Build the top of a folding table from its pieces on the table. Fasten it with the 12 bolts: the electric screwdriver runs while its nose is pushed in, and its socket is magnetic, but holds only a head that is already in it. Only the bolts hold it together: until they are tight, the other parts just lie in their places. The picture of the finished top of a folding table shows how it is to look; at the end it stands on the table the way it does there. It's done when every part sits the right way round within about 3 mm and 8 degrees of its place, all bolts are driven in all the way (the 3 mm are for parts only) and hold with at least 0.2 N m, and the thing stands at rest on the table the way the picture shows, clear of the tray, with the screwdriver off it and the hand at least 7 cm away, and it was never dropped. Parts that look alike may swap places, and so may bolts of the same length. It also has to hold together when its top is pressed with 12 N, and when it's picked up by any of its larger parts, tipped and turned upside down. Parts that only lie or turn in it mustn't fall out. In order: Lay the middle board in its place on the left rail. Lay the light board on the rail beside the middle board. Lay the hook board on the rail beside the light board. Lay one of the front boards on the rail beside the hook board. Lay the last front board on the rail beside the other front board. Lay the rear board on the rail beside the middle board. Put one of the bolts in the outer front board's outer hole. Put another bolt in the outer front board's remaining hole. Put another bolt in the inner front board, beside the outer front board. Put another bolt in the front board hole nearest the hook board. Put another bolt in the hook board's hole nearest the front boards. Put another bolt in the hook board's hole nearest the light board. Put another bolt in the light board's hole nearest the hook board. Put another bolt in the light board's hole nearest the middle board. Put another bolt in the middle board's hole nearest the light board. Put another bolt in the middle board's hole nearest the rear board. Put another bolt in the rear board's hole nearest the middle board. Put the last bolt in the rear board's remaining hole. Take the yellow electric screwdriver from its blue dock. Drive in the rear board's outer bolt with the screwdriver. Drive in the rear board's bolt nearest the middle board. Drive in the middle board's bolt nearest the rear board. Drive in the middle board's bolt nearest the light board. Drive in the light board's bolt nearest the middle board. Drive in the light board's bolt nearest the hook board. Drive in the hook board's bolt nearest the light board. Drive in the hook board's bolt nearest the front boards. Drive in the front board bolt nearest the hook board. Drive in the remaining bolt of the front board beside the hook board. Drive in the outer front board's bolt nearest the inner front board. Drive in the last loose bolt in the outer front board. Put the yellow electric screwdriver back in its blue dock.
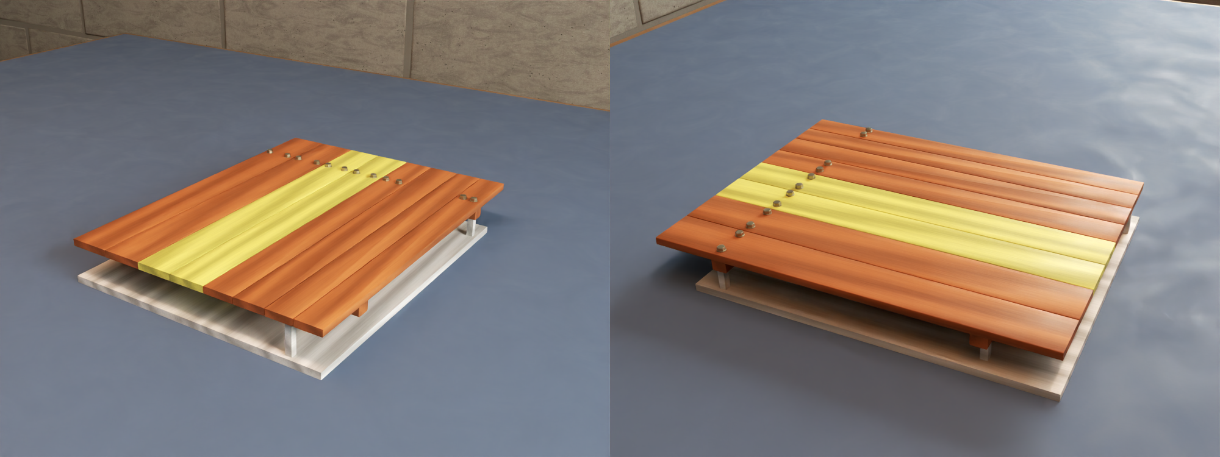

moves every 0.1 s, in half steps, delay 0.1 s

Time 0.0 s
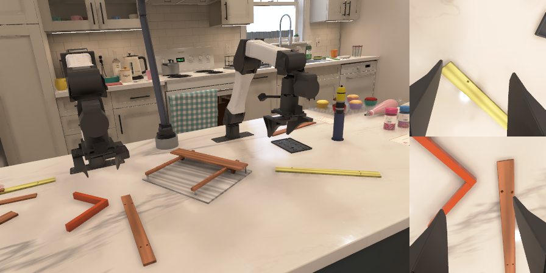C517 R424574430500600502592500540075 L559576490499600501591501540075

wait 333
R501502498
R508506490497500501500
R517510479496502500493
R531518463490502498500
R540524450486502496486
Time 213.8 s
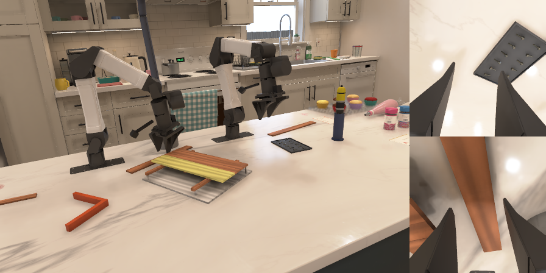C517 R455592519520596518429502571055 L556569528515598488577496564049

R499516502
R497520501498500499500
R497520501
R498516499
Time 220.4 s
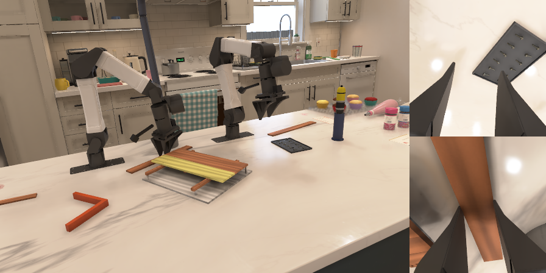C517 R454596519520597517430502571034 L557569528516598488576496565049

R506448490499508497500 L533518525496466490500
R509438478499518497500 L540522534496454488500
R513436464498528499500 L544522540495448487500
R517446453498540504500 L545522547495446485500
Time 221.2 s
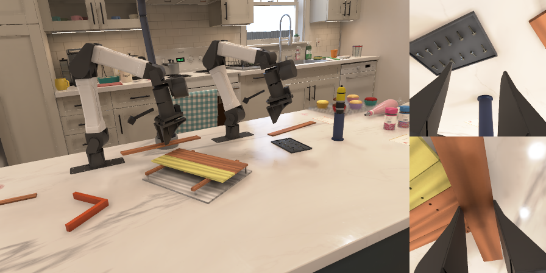C517 R460579506523597509460501592034 L572576543536593499524492597055

R543498429505558498500 L534522560496446483500
R540502424505560498500 L528522562498446484500
R538504418506560496500 L526520563498444484500
R538506414506560496500 L521522565499444482500
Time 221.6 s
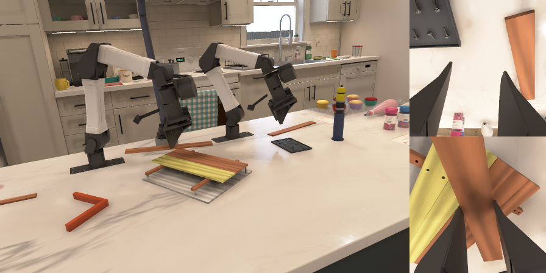C517 R468579492526597502499498600034 L578581555544589512486493599055

R535506411506558496500 L514522564499448482500
R532508407506558496500 L508526558498456484500
R525510404506558496500 L507530546499462487500
R520512411506552496500 L502536531500474494500
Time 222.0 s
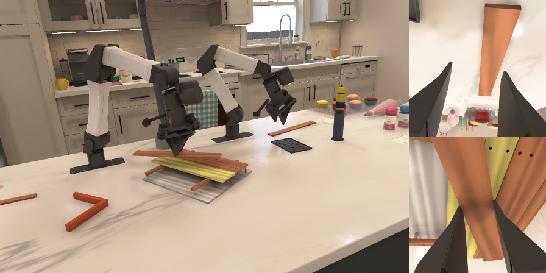C517 R474580475528596496539493592034 L582585567547584528452498588055

R513516421506544496500 L499536519501484498500
R507520442503530497500 L496530509
R503522462503520499500 L498522504
R501518481 L499512502
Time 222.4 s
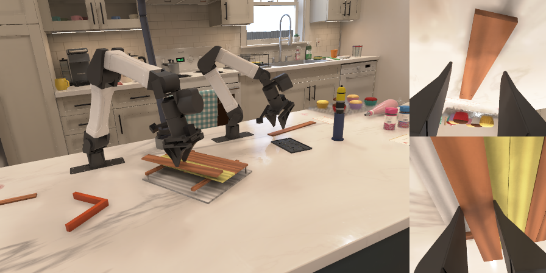C517 R477584460528596492563488576034 L582592571545583533442499581055

R502510490
R502504494499502497500
hold
hold
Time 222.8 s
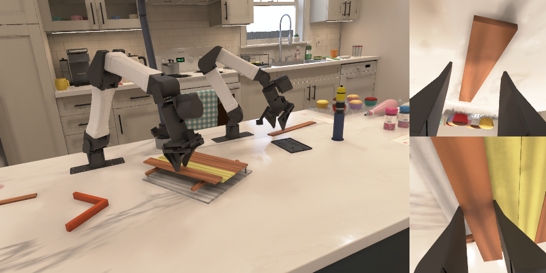C517 R477586458528596491566488574034 L582593571545583533442499581055

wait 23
R503500499
R503502499501500498500
R500504494
R501510498503500497500
R501512498
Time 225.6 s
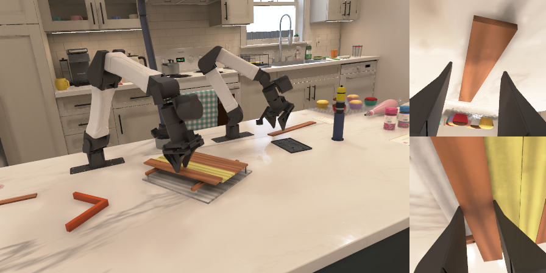C517 R477587457528595491566487574034 L582593571545583533442499581055

R498510499503500499500
R498508499
R498508499503500499500
hold
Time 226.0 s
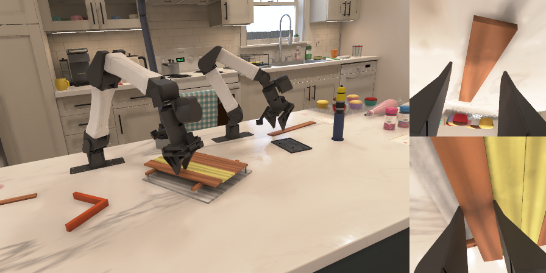C517 R477588458529595492566486573034 L582593571545583533442499581055

hold
hold
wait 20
R500504500500500500514
R500504500500500500506
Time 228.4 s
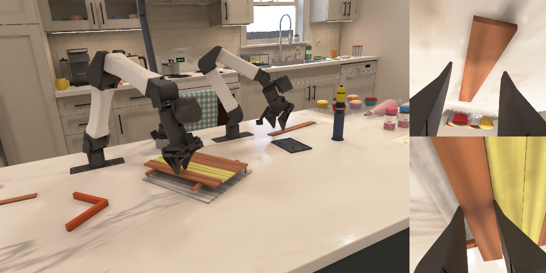C517 R477588458529595493566485573035 L582593571545583533442499581055

hold
hold
R501502498
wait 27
R501500498
R502492501
R502480501499500497500
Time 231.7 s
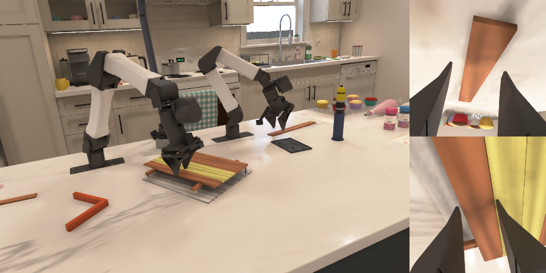C517 R477588458529595493566485573040 L582593571545583533442499581055

R503472499499500497500
R503466503
R502468501
R502472501
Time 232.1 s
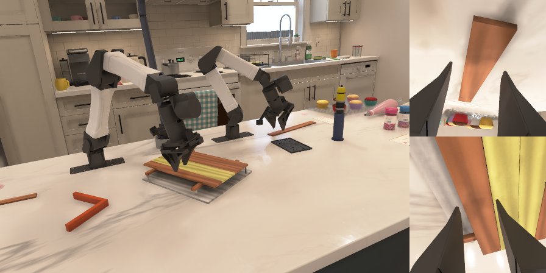C517 R477584458529595493566485573040 L582593571545583533442499581055

hold
hold
hold
R501490503
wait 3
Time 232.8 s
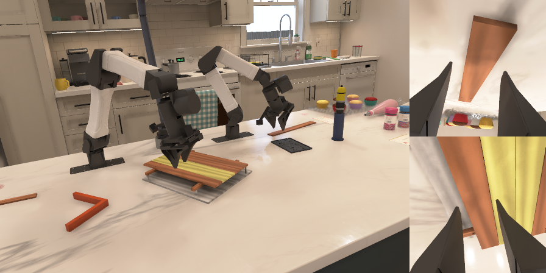C517 R477582458530595493566485573040 L582593571545583533442499581055

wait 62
L499506502
L500512500
L497520501
L493524501
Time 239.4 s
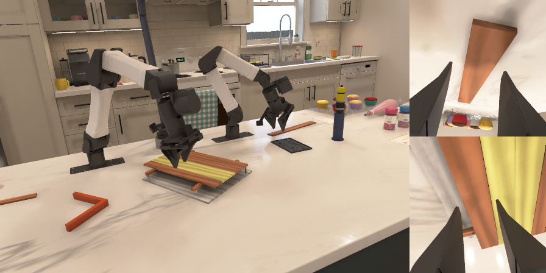C517 R477582458530595493566485573040 L582594571545583533442499581055

L493520501501500498500
L497514501
hold
L502506501
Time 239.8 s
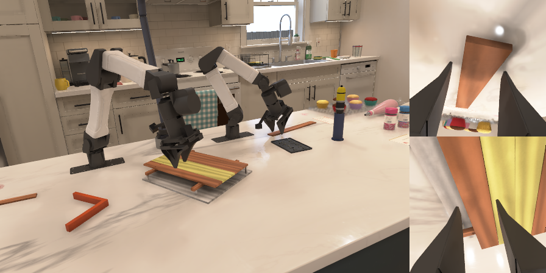C517 R477582458530595493566485573040 L580597571545583533442499581055

hold
hold
L502506501501500498474
hold
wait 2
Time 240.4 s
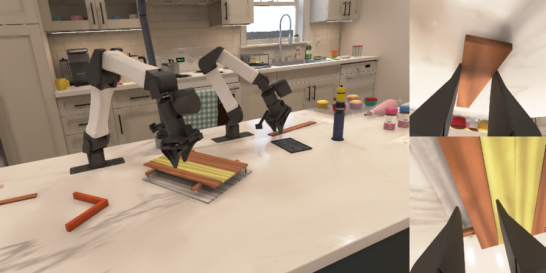C517 R477582458530595493566485573040 L581597571546582533442500581034

L497506501
hold
L497506501502498501490
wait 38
R502492505498498499500 L499502502
R502488512494496500500 L502492501501500498500
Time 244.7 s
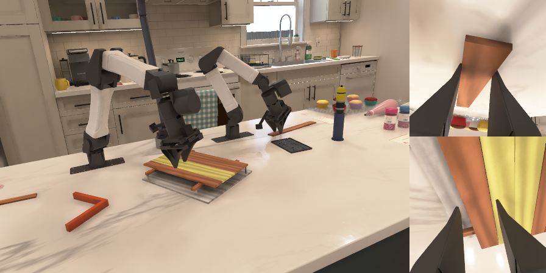C517 R477582458530595493566485573040 L581597571546582534442499581034

R499484523489494500500 L508476497500500496500
R496476542482490501500 L511456494498502495500
R491468557478484502506 L518438488497506492500
R489458569470478500500 L524424480496514488500
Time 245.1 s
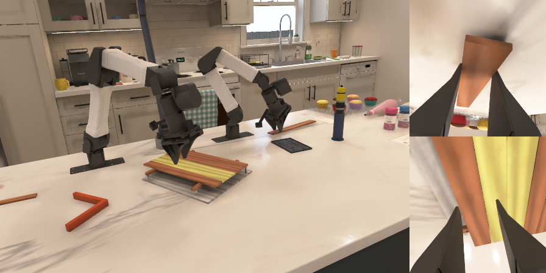C517 R477579462530595487563491577040 L581594571546582533442500581034

R482450575463476500504 L525414471496522483500
R472446577460476496500 L529406462494532478500
R466448572461476495504 L527400455493538475500
R464456561466478492500 L522394448494542472500
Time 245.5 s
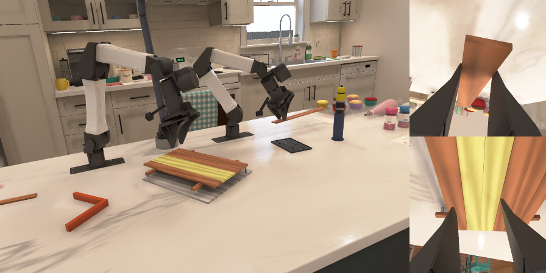C517 R473570478532590471550510586050 L585579565558578523454508589034

R470464546471480492500 L513392449495542470500
R478474532479486493500 L506390455496542468500
R488482519487492495500 L500390459497542466500
R496490509493496495500 L494388458499542465500
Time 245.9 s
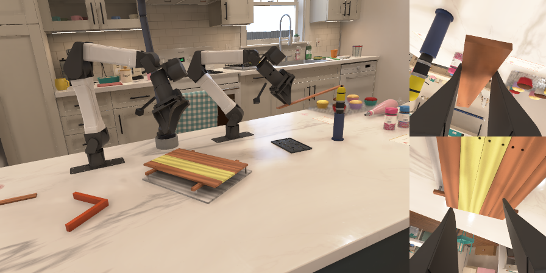C517 R467563488540582459539525588054 L588559556575566501484517597034

L486392460501542466500
L480402459504542469500
L481422457509542473500
L486448451516546483500
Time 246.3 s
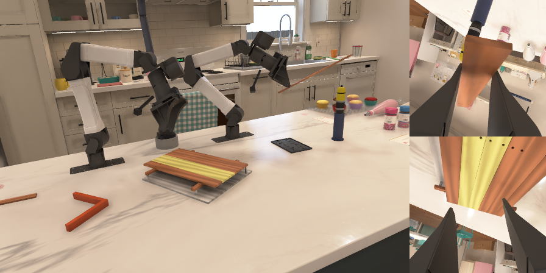C517 R466562489542580457538527588054 L586539548584549478516516597034

L489472448522548490500
L488488445526550494500
L487498443530550495500
L489504439530552495500
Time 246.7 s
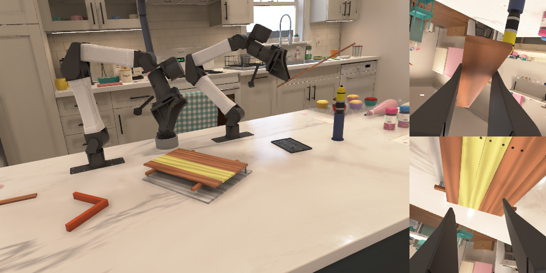C517 R466562489542580457538527588054 L583534538577549459547501588034

L488504436528552494500
L486508436528554494500
L479508435528554494500
L477506436525554491500
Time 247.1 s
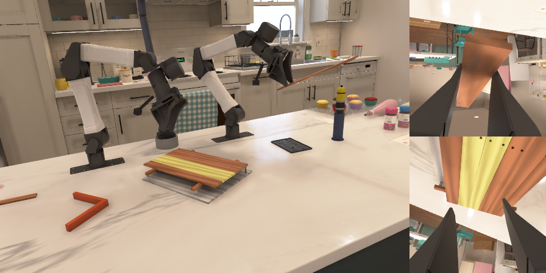C517 R466562489541580457538527588054 L580537526560558445575483564034

L473504435524554490500
L472506436522554490500
L469508435522556490500
L464510435522558490500
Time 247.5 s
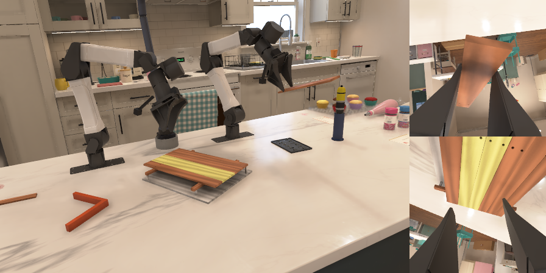C517 R466562489542580457538527588054 L574539514541567438591470529034

L458512435520558489500
L453512435518556488500
L450512438515556489500
L446512438515558489500
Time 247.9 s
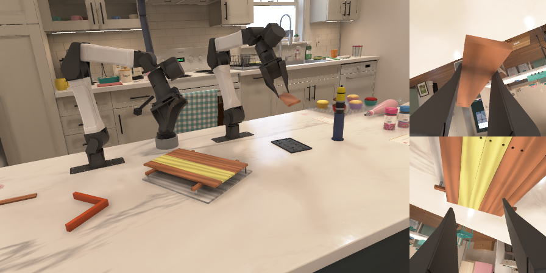C517 R466562489542580457538527588054 L566543502522574437592462487034

L440514440514560488500
L434516440514560488500
L431516443511558489500
L425516447511560489500
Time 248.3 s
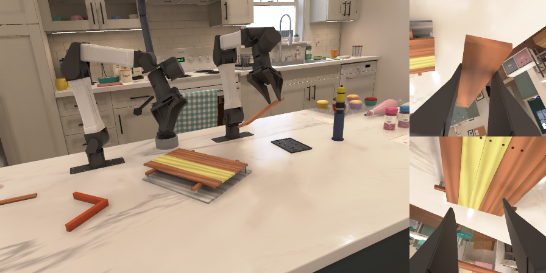C517 R466562489542580457538527588054 L555547490503581441576460448034

L420518454511560489500
L416518458508560490500
L414518462508560490500
L412518466508560492500
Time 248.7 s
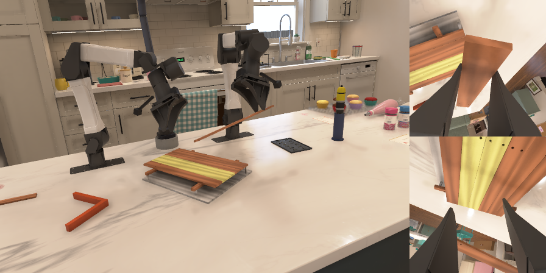C517 R466562489542580457538527588054 L540551481486586450545461420034

L410522467508560492500
L406524470506560492500
L408522472505558493500
L415520480504554495500
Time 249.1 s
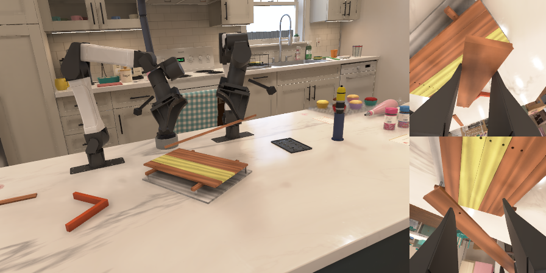C517 R466562489542580457538527588054 L522556475474589464507464407034

L429518488503544497500
L446512495503532499500
L463506495503520499500
L480502496500510500500
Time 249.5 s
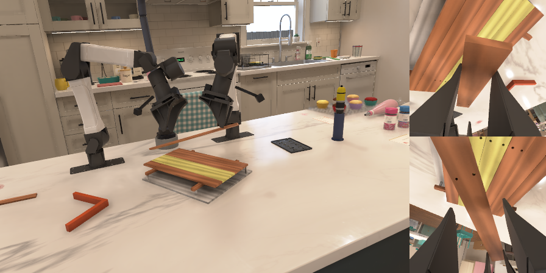C517 R466562489542580457538527588054 L509560473468591475477467408034

hold
hold
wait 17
R505502498500498500500
R507508494
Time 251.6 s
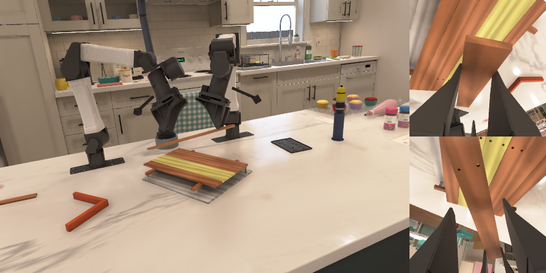C517 R466562489542580457538527588054 L507560472467592477474468409034

R508518490
R511528485499500502500
R510534480
R510536482499498502500
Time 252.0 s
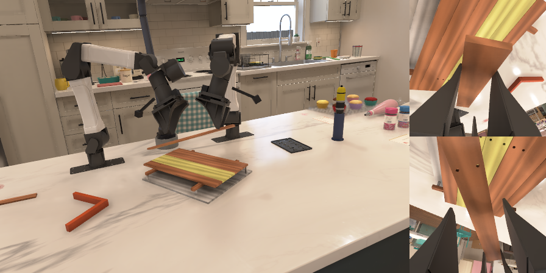C517 R467564487542580457538527589054 L507560472467592477474468409034

R506528485
R504518491
R502510494
hold
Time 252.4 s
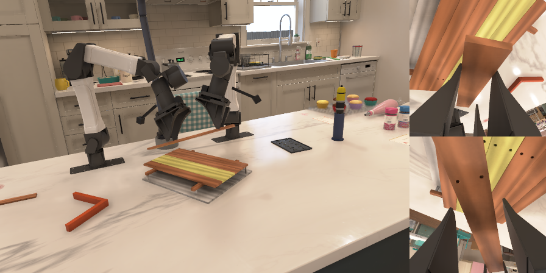C517 R469569484542580457537528589054 L507560472467592477474468409034

hold
hold
hold
hold
hold
hold
hold
hold
hold
hold
hold
hold
R502504501
R502502501500498500500
R500500500
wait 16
R502498501501500498500
hold
R500500500
R498500499
R496502498501502498500
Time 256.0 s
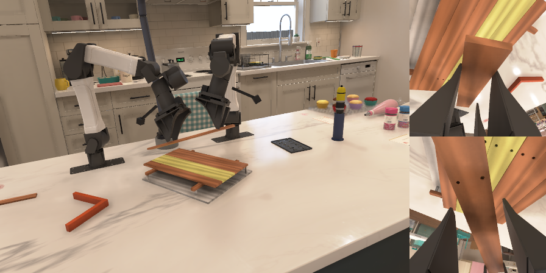C517 R469570484542580457536528589054 L507560472467592477474468409034

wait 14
R502502501500500500500
R501504503499498502500
R500506500
R500508500
R497508501
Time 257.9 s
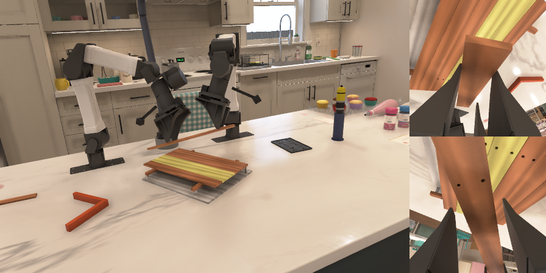C517 R469570484542580457536528589054 L507560472467592477474468409034

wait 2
R500504500499500502500
hold
R500502500
hold
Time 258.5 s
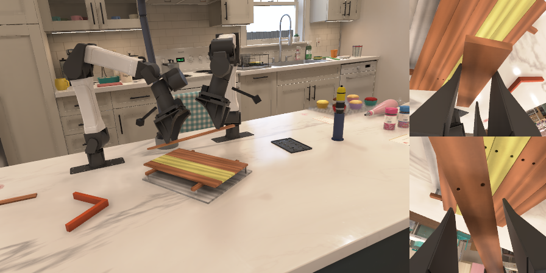C517 R468571485541580457536528589054 L507560472467592477474468409034

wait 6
R500502500500500500475
hold
R501502503
hold
hold
hold
R500502500499500502490
hold
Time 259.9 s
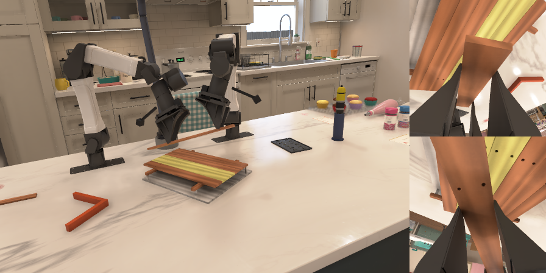C517 R468571484541580457536528589035 L507560472467592477473468409034

hold
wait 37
L494498498499502502517
hold
hold
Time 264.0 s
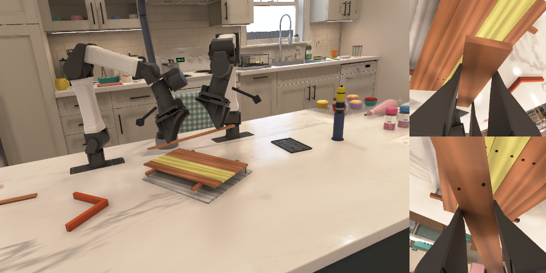C517 R468571484541580457536528589034 L506560472467592477473468409041

hold
R500500500500500500500
hold
R502498501
R502500496502500501500
R499504491506502500500 L498494499
R494512478512506503500 L504482502
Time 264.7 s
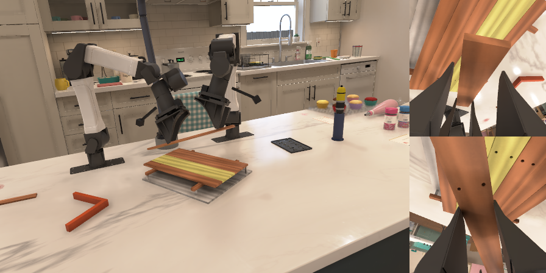C517 R468571484541581458536528589034 L507560472467592477474468409051

R486522466521512507500 L510470508500498500500
R478530454534520508500 L520462515501492498500
R472532447543524507500 L526460522502484496500
R467528443547528502500 L524466532502474496500
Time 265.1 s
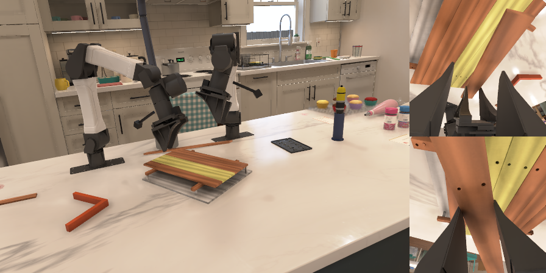C517 R464577477534589470544513589034 L509555474469592477476469408051

R465526444548528498500 L519478538504462495500
R466524447544528494500 L516494539502450494500
R472522458535522493500 L510510539502446496497
R480520470525516493500 L508516542501442498507
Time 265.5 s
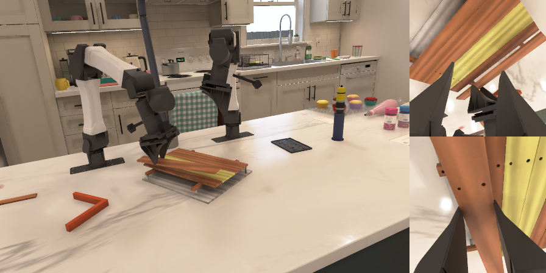C517 R457583466532595493560486579034 L513552481479593471501471404050

R491518481515510495500 L509516541498440499500
R498514490508506497500 L507514540493440501500
R501512498 L507516540490442502500
L505516539488442504500
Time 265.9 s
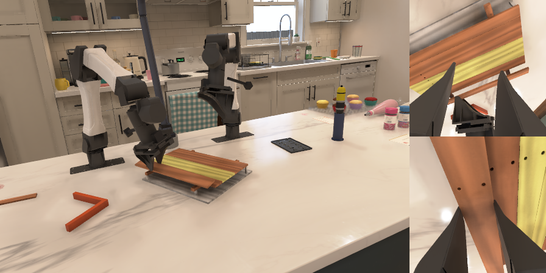C517 R455586463534594500564477573034 L514556489492593463540469414048

L504518536487444505493
L502518536485444509500
L501518533483444510500
L499518528480444511500
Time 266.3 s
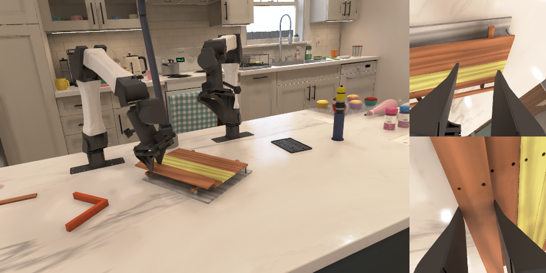C517 R455586463534594500564477573034 L515559497504589455571465438041

L499520523480448511500
L499518517480454511500
L501514513483464510500
L500510511485476509500
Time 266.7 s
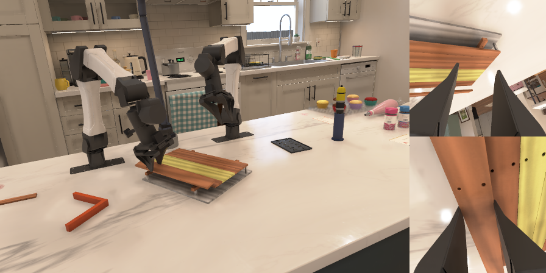C517 R455586463534594500564477573034 L515563501515583447589466471041

L500506506491486505500
hold
hold
hold
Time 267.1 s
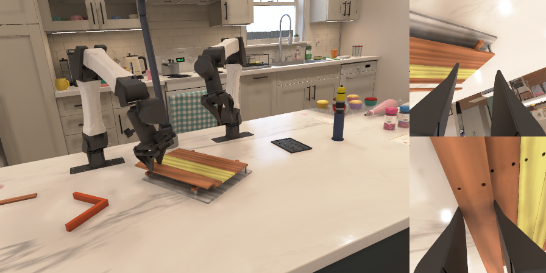C517 R455586463534594500564477573034 L515564502517581444592467480041

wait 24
R502504501500500500500
R502504501497500501500
R501506498
R501510498497502503500
R501510498497502503500
R501510498497500503500
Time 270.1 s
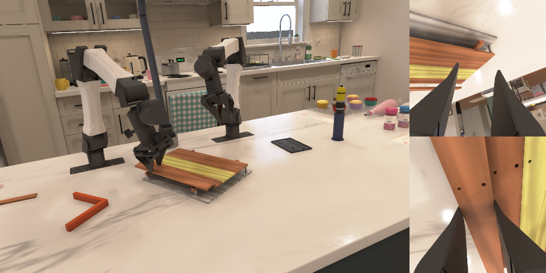C517 R455587463533595498565479573034 L515564502517581444592467480041

R503510497497500503500
R503508497
hold
hold
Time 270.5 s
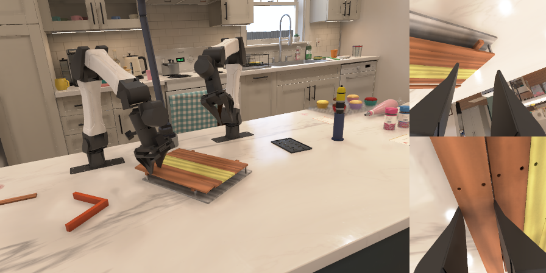C517 R455589463530595497565482573034 L515564502517581444592467480041

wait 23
R503504499498500499514
R503504499498500499505
hold
hold
